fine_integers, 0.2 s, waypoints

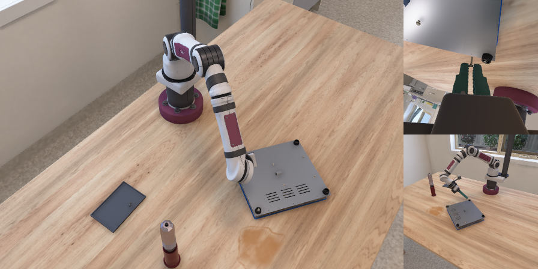R 344 -99 85, -31 63 -71, -71 -65 -27, 6. Camera 638 -694 986, -39 50 -77, 78 62 1
34392,-9946,8489,-23451,8808,7453,613

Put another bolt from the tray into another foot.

37115,-5089,8688,-22053,9761,8542,0
